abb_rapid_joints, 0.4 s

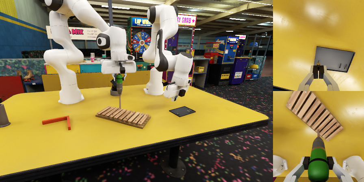R joints 27 -7 19 144 5 44 42, 372 -33 226, -2 0 -100, 1 -100 0, 36. L joints 29 9 -21 148 15 33 16, 461 300 94, -17 -6 -98, -36 93 0, 2. Camera 1155 -174 401, -91 29 -30, 30 95 1
T_ROB_R: MoveAbsJ [27.1,-7.4,19.2,143.8,4.8,44.0,42.4], vmax, fine, tool0;
T_ROB_R: g_MoveTo 36.1;
T_ROB_L: MoveAbsJ [29.4,9.1,-20.7,148.5,15.0,33.3,16.2], vmax, fine, tool0;
T_ROB_L: g_MoveTo 1.7;

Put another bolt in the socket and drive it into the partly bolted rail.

T_ROB_R: MoveAbsJ [27.1,-7.5,19.2,143.7,4.7,44.1,42.5], vmax, fine, tool0;
T_ROB_R: g_MoveTo 0.1;
T_ROB_L: MoveAbsJ [23.5,14.2,-19.4,137.9,31.7,57.7,20.2], vmax, fine, tool0;
T_ROB_L: g_MoveTo 0.0;
